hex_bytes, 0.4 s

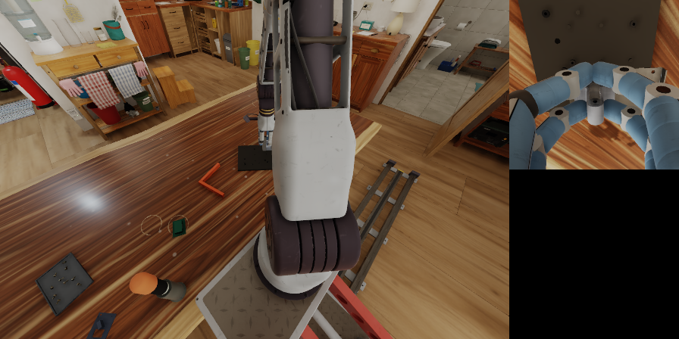R 46 513 597, 0 100 2, -4 -2 100, 0, tips 18 -6 146, 18 5 145, -18 13 146, -18 -12 146. Base. Head -45 50. Camera 1376, 0 77 64, 100 0 0

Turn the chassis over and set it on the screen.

9607C4987800800800FFF800800800800800800800800800800800800800800800800800
